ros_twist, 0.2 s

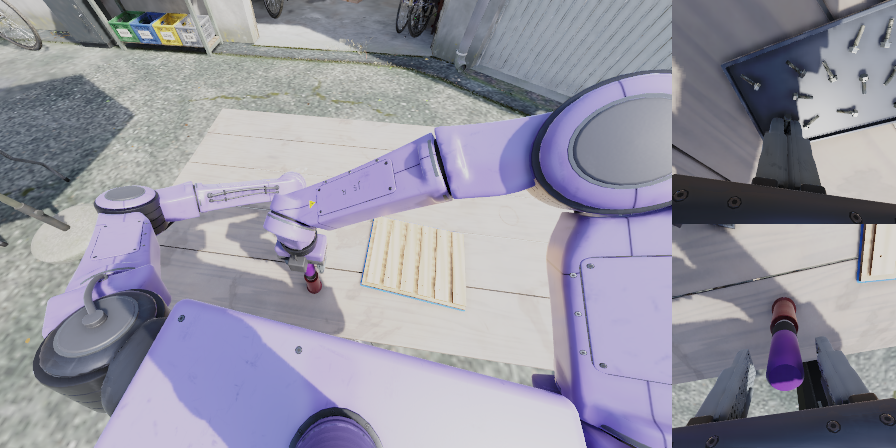R 284 124 954, -1 0 -100, 7 -100 0, 60. L 455 203 778, -11 -11 -99, 70 -72 0, 4. Base. Camera 116 15 1468, 49 11 -86, 22 -97 0

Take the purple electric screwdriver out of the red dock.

right_twist: {linear: {x: -0.001, y: -0.001, z: -0.084}, angular: {x: 0.00, y: 0.00, z: 0.00}}
right_gripper: {position: 0.060}
left_twist: {linear: {x: 0.005, y: 0.004, z: -0.002}, angular: {x: 0.09, y: -0.08, z: 0.00}}
left_gripper: {position: 0.007}
cmd_vel: {linear: {x: 0.000, y: 0.000}, angular: {z: 0.00}}
